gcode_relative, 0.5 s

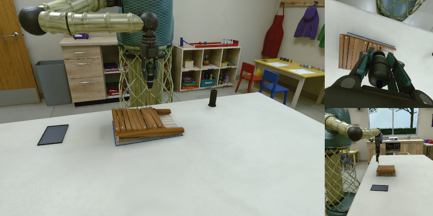R 541 20 237, 0 1 -100, -21 98 1, 35. Base. Camera 1463 4 517, -89 8 -45, 8 100 2

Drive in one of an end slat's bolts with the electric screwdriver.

G91 G1 X0.4 Y-0.3 Z1.4 A0.0 B0.0 C0.0 S25.1
